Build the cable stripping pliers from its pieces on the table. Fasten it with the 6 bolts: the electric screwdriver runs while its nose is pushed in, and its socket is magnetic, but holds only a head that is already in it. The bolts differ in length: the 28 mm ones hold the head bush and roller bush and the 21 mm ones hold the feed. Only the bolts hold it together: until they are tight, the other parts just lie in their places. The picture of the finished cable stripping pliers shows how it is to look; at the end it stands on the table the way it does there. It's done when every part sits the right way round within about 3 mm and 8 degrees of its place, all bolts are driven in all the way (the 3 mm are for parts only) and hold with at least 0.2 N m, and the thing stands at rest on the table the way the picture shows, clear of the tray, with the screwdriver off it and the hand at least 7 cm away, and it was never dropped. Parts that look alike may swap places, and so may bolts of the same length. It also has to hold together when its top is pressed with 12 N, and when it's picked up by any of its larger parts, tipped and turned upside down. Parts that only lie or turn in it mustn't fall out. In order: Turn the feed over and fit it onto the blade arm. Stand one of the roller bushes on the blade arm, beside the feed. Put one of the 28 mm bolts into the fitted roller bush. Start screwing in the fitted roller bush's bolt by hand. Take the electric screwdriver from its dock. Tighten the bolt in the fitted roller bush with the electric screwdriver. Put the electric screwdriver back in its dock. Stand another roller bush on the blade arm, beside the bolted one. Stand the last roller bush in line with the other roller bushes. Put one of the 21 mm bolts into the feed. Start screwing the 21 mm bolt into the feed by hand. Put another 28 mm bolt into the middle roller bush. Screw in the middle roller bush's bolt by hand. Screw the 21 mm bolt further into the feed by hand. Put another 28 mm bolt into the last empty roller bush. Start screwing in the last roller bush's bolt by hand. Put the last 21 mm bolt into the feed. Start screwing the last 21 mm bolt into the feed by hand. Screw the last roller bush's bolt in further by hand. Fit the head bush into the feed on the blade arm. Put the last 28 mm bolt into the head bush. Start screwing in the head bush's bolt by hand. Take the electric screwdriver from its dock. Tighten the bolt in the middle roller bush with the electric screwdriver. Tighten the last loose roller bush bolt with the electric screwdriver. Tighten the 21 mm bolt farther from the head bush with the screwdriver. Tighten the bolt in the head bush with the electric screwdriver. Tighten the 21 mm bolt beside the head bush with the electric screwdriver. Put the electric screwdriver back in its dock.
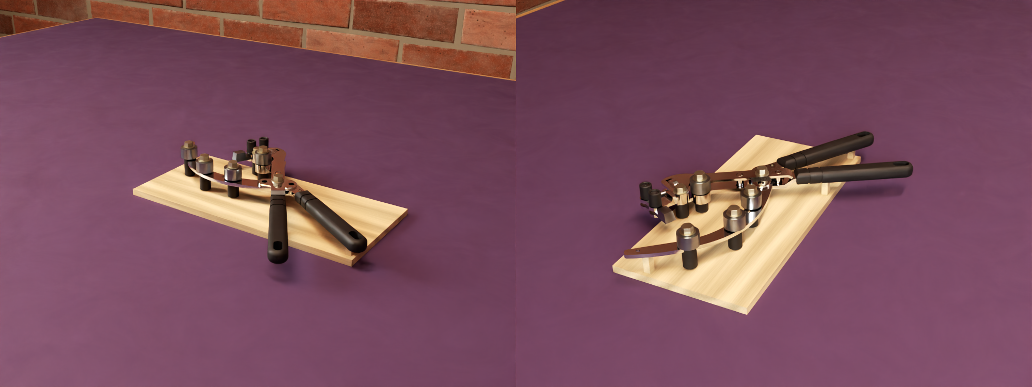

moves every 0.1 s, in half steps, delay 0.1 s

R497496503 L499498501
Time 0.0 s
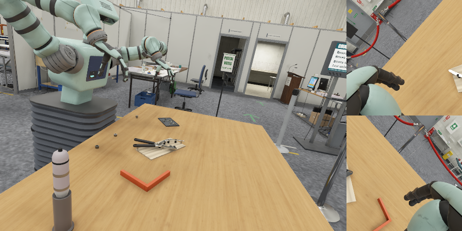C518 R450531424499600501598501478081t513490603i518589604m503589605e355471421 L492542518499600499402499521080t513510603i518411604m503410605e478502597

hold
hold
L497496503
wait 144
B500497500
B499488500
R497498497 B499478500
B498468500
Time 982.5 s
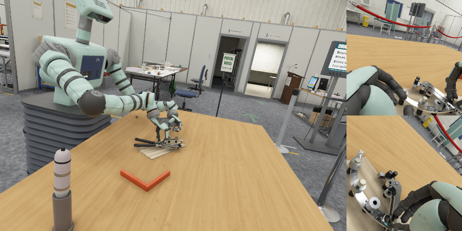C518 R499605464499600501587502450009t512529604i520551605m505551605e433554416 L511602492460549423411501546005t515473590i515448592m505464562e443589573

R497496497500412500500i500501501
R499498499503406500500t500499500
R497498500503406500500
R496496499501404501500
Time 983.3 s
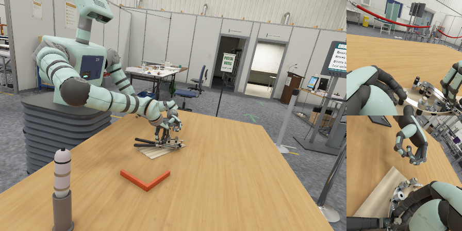C518 R500605464498600498572503570013t512527604i520552606m505552606e428543404 L511602492460549423411501546005t515473590i515448592m505464562e443589573

R500496503503410500500
R499496504503430500500
R497496503501452501500
R496496502500476500500
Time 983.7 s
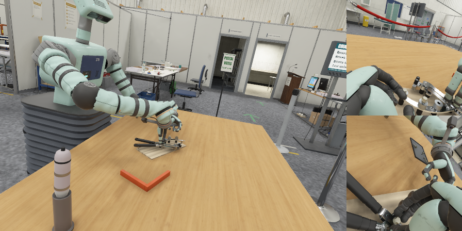C518 R501605465500600499511501599013t512527604i520552606m505552606e435548414 L512602492460549423411501546005t515473590i515448592m505464562e443589573

hold
hold
Rt500504500i500495500m500495500
Rt501503499i500498499m500498499
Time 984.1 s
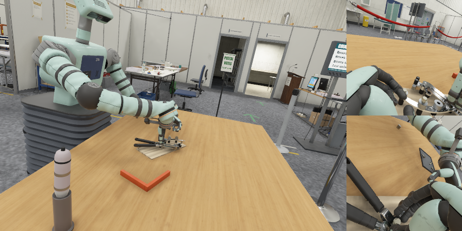C518 R501605465500600499505501600012t512527604i520552606m505552606e435548414 L511602492460549423411501546005t515473590i515448592m505464562e443589573

Rt501505499i499497499m500497499
Rt500504499i499498499m500498499
hold
hold
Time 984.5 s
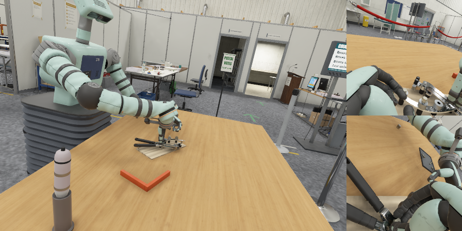C518 R501605465500600499505501600004t513531604i520548605m505548605e435548415 L511602492460549423411501546005t515473590i515448592m505464562e443589573

R499496501500506500500
R499498501500524500500
R496498502500546500500
R497498500500570500500
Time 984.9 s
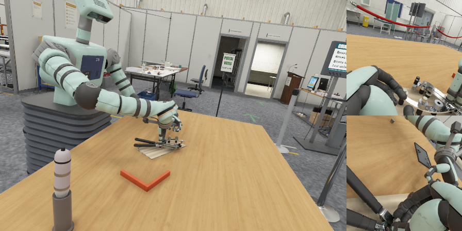C518 R501605465499600499524501597004t512531604i519548605m505547605e432547411 L511602492460549423411501546005t515473590i515448592m505464562e443589573

R497498500500586500500t501502500
R497498500500592500500
R496500502500594500500
R497500503500594500500t501502499
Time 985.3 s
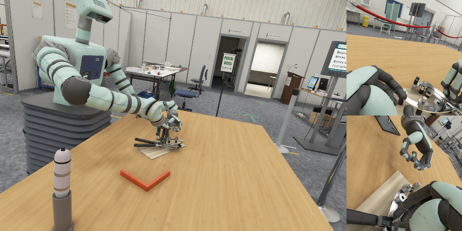C518 R500605464498600499574502567004t513531604i520548605m505547605e429543405 L511602492460549423411501546005t515473590i515448592m505464562e443589573

R497498503500594500500
R499498501500596497500
R500498503497596497500
R499498504497596500500e534528551
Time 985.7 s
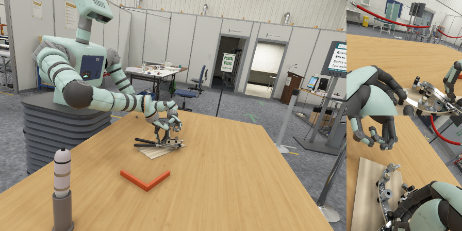C518 R500605464498600501600502492004t513531604i520548605m505548605e430548408 L511602492460549423411501546005t515473590i515448592m505464562e443589573

R499498501499590499500
R499498501499570499500
R499498501497548500500
R499498501496524502500
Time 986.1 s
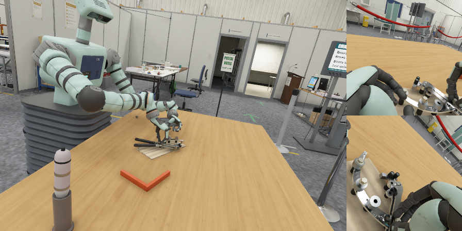C518 R499605464499600502581502442004t513532604i519547605m505548605e436552418 L511602492460549423411501546005t515473590i515448592m505464562e443589573

hold
R497498500
hold
hold
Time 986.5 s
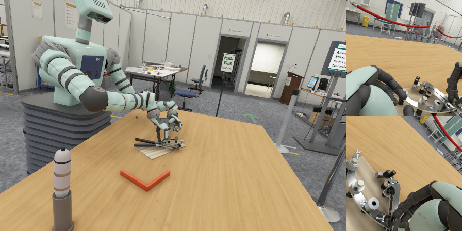C518 R499605464499600501579502439004t513532604i519547605m505548605e437552419 L511602492460549423411501546005t515473590i515448592m505464562e443589573

Rt500501500
Rt499500500m500499500
Rt500499500i500501500m500501500
Rt500498500i500502500m500502500
Rt500498500i500503500m500503500
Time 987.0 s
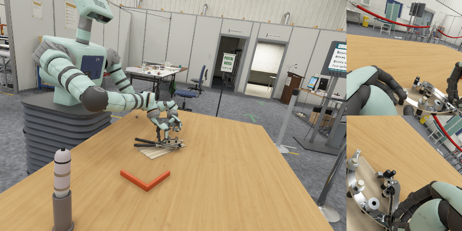C518 R499605464499600501580502439005t513531604i519548605m505548605e437552419 L511602492460549423411501546005t515473590i515448592m505464562e443589573

Rt500498500
hold
Rt500499500i500501500m500502500
R497494500t500498500i500501500
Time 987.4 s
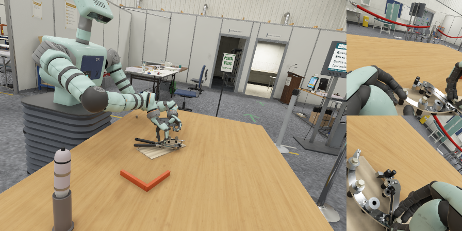C518 R499605464499600501580502439010t513529604i519551605m505551605e437552419 L511602492460549423411501546005t515473590i515448592m505464562e443589573

R497492500t500498501i500502501
R499486501
R499480501
R500480500t500499500
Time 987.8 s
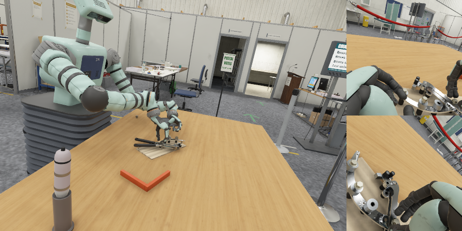C518 R499603464499600501579502439013t512527605i520553606m505552605e437551419 L511602492460549423411501546005t515473590i515448592m505464562e443589573

R500484500
hold
R497494500
hold
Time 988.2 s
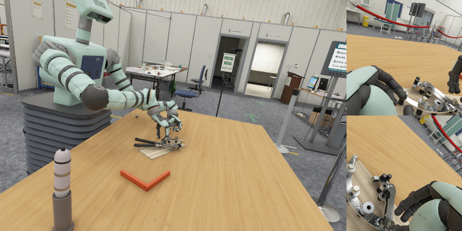C518 R499601464499600501580502439014t512526604i520553606m505552605e437550418 L511602492460549423411501546005t515473590i515448592m505464562e443589573

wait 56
Rt500498500i500502500m500502501
Rt500497500i500503500m500503501 L497496503
R499494501 L497492509501500499500
R497486503m500502500 L498486523510498495500
R494480503501496499500 L497480541517496491500
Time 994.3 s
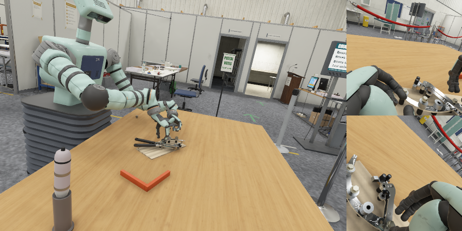C518 R499601464499600501580502439019t512523604i520555606m505555606e437549418 L511602494461551423411501546005t515473590i515448592m505464562e443589575

R495478506501488499500 L497480562522494488500
R493476510501480499500 L499486578528492488500
R491478513503472497500e491486481 L500490585531492488500
R489482515504466498500 L500492588531492488500
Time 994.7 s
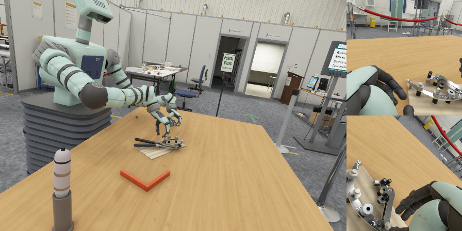C518 R498596466500600502586501449020t512523604i520556606m505556605e436547415 L512599509470568433409501541005t515473590i515448592m505464562e442588588

R491482516504464498500 L499492586531494488500e494490554
R492484517506464497500 L499494586533494487500
R492484517507464498500 L499492586533492487500
R491482516506464500500 L498494588532492489500
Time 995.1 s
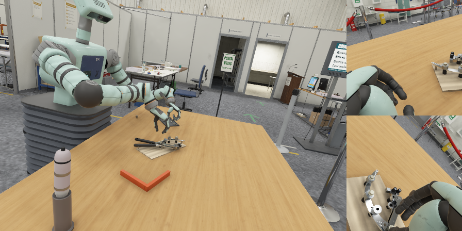C518 R497593470500600506597501475020t512523604i520556606m505556605e433546410 L512599529482585450406501535005t515473590i515448592m505464562e439585601

R489484517506464500500 L499496586534492490500e493482543
R489484517506464500500 L502498583534492490500
R489484515506464500500 L502498581534492490500
R489484515506464500500 L500498579534492490500
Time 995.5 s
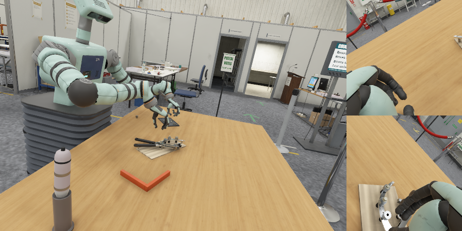C518 R495590474498600509600501503020t512523604i520556606m505556605e430544407 L513599549492596472404500529005t515473590i515448592m505464562e437582611

R489484517504464501500 L498504572531494493500
R492482517504464501500 L498516564527494495500
R494482516506464503500 L499520548521494495500
R491484516506466503500 L498522534517496497500
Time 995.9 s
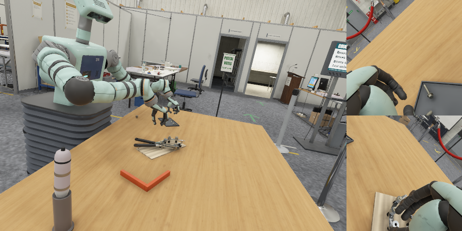C518 R494587478495599511595502530020t512523604i520556606m505556605e430542405 L513602565498600493403500524005t515473590i515448592m505464562e433579617

R491484516506466503500 L501516520510498498500
R491484516506464503500 L500506508
R491484516504464501500 L499500501
R489484517504464501500 L499498501501500499500
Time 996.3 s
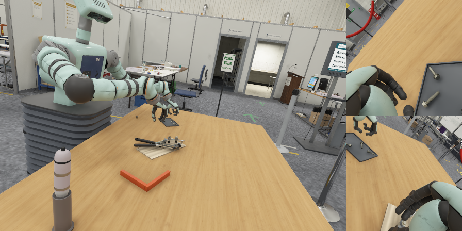C518 R492584482490599513584502555020t512523604i520556606m505556605e430541406 L514606569499600499403499523005t515473590i515448592m505464562e432579618

R489484517504464504500
R491484516504464504500 L499498499
R491484516503464503500
R491486516503464503500
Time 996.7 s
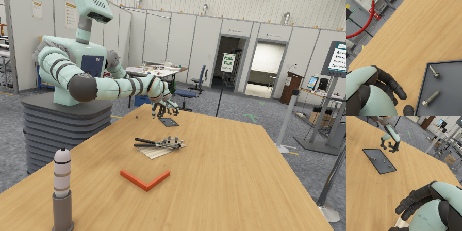C518 R491581486484598512565501576020t512523604i520556606m505556605e433540409 L514606569500600499403500523005t515473590i515448592m505464562e432579617

R491486516503464506500
R491484519502464504500
R491484519502464504500
R491484516502464504500
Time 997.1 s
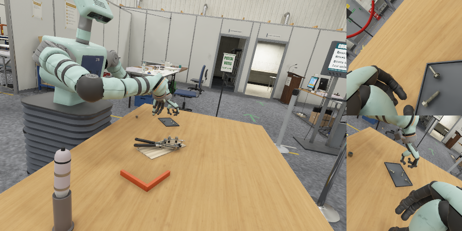C518 R489578490478597509541501591020t512523604i520556606m505556605e438541415 L514606569500600499403500523005t515473590i515448592m505464562e432579617

R491484516502464504500
R491484519502464504500
R491492516502468504500
R491504513500476503500
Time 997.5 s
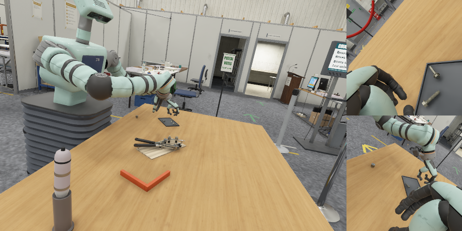C518 R487576494473596503515501599020t512523604i520556606m505556605e443540422 L514606569500600499403500523005t515473590i515448592m505464562e432579617

R492516509500484503500
R494522503499492501500
R494518500
R496508499
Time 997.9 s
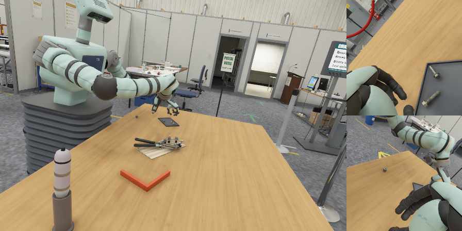C518 R486579496471596500504501600020t512523604i520556606m505556605e444541425 L514606569499600499403500523005t515473590i515448592m505464562e432579617

R496502499
R496498499
hold
hold
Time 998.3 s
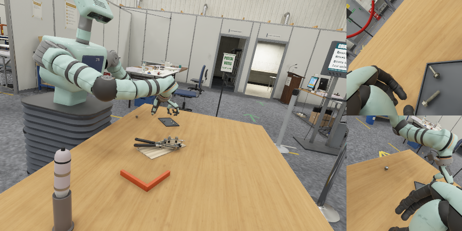C518 R486581496471596500504502600020t512523604i520556606m505556605e444542425 L514606569499600499403500523005t515473590i515448592m505464562e432579617

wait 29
L497500494
L495508485
L496520472
L496528466
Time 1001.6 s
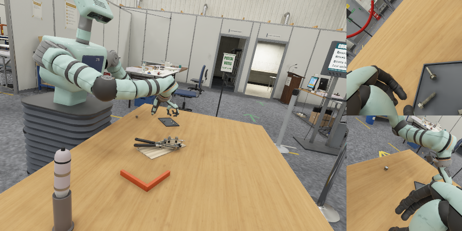C518 R486581496471596500504502600020t512523604i520556606m505556605e444542425 L513609566499600499403500523005t515473590i515448592m505464562e432581615

L495530473
L497526483500502500500
L497518492
L498510496500500500500
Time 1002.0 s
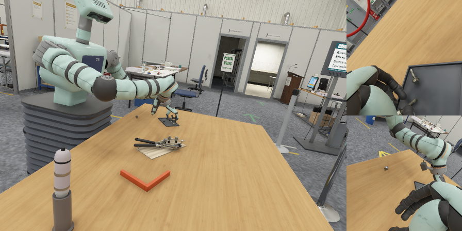C518 R486581496471596500504502600020t512523604i520556606m505556605e444542425 L513615562499600499403499524005t515473590i515448592m505464562e432584612

L499506499
hold
hold
Lt500498500i500502500
Lt500495500i500505500
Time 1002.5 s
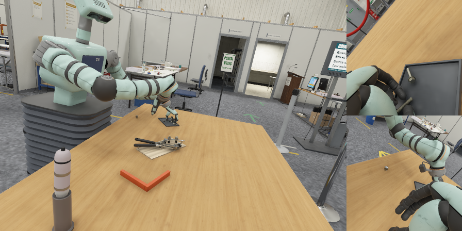C518 R486581496471596500504502600020t512523604i520556606m505556605e444542425 L513616562499600499403499523004t515473590i515448591m505464562e432584612

hold
Li501504500
Lt500497500i501504500
Li501504500
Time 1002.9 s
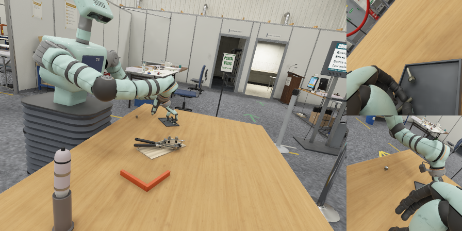C518 R486581496471596500504502600020t512523604i520556606m505556605e444542425 L513616562499600499403499523000t515468590i516453591m505464562e432584612

Lt500501500i500501500
Lt501496497i501504497m500500498
Lt501491494i501508494m500500497
Lt502489493i502509493
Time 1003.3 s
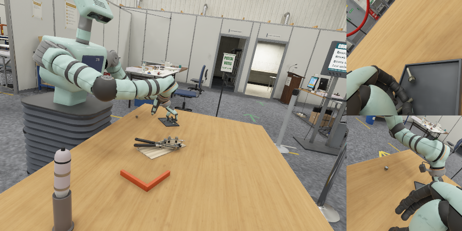C518 R486581496471596500504502600020t512523604i520556606m505556605e444542425 L513616562499600499403499523000t515468590i516455591m505463561e432584612

Lt501490495i501509495m500500497
Li502510495m500500497
Lt501490495
Lm500500497
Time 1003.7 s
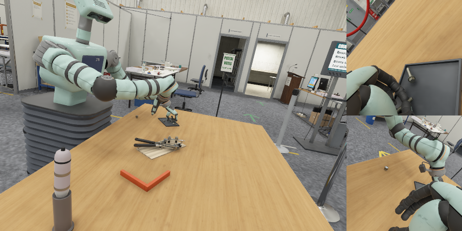C518 R486581496471596500504502600020t512523604i520556606m505556605e444542425 L513616562499600499403499523000t515467589i516455591m505463557e432584612

Li502510493
Lm500500497
hold
Lm500499498
hold
Lm500499499
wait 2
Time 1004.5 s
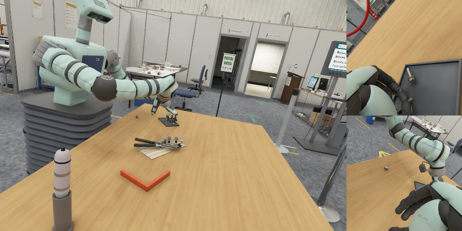C518 R486581496471596500504502600020t512523604i520556606m505556605e444542425 L513616562499600499403499523000t515467589i516456591m505462553e432584612

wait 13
L499496499
L499494499
L497486497
L497478497
L494474495503504500500
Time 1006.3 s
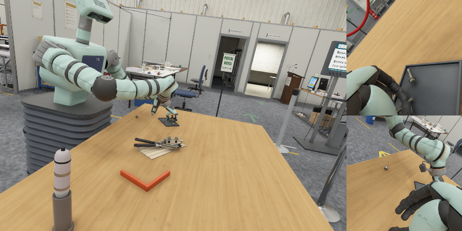C518 R486581496471596500504502600020t512523604i520556606m505556605e444542425 L513615562499600499403499523000t515467589i516456591m505462553e432584612

L491472486507508498500
L486476474511514497500t502490495
L482484464515520495500
L479490461517522494500
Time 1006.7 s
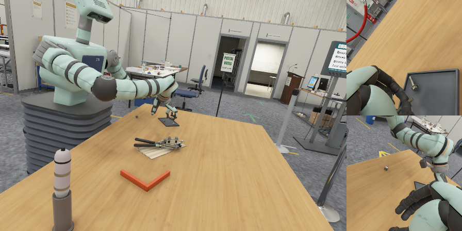C518 R486581496471596500504502600020t512523604i520556606m505556605e444542425 L511610558501600506405499531000t515467590i516456591m505462553e435583611

L479490458518524492500
L477492460518524492500
L477492460517524491500
L479492458517524491500
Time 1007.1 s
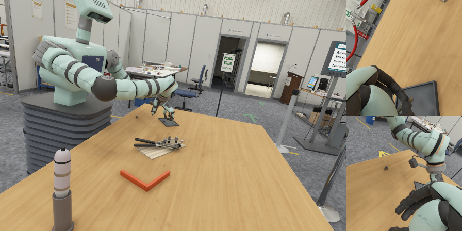C518 R486581496471596500504502600020t512523604i520556606m505556605e444542425 L507609550508598517411499546000t515467590i516456591m505462553e436583609

L477494457517524491500
L476494458515524490500
L476494458514524488500
L476496458514524488500
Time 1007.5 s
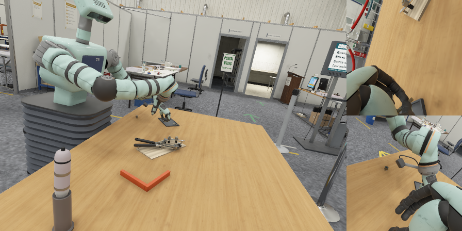C518 R486581496471596500504502600020t512523604i520556606m505556605e444542425 L502608540522594528422499563000t515467590i516456591m505462553e439584605

L477496460514524488500
L477496460512524487500
L474496460511524485500i502511492
L476496461511522485500
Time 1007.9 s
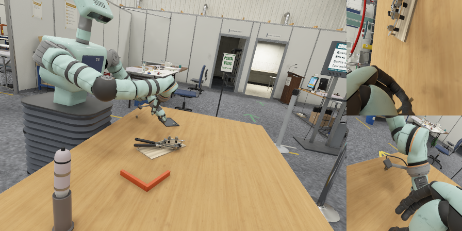C518 R486581496471596500504502600020t512523604i520556606m505556605e444542425 L498607531536587532435499576000t515467590i516456591m505462553e440584602

L477494463511522485500
L477494463509524484500t501490495
L476494461511524483500
L477494463511524483500
